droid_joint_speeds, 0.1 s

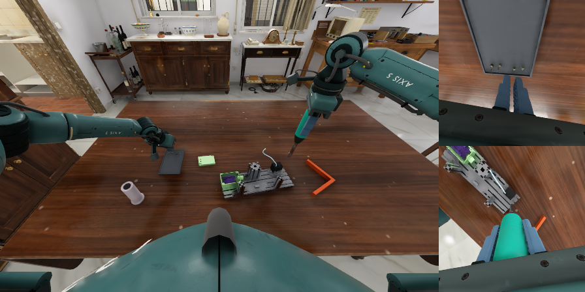R joints 90 52 -76 96 -88 103 -25, 478 -271 269, 0 1 -100, 94 -35 0, 36. L joints 91 37 -124 78 -99 37 -140, 605 239 45, 41 -9 -91, 20 98 -1, 7. Torso joints 385. Base. Head 0 45. Camera 111 0 555, 71 0 -71, 0 -100 0

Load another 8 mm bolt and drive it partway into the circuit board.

[0.00, 0.00, 0.00, 0.00, 0.00, 0.00, 0.00, 1.00, 0.01, 0.02, -0.03, 0.06, -0.14, -0.06, 0.09, 0.92, 0.000, 0.000, 0.000, 0.00, 0.00, 0.00]
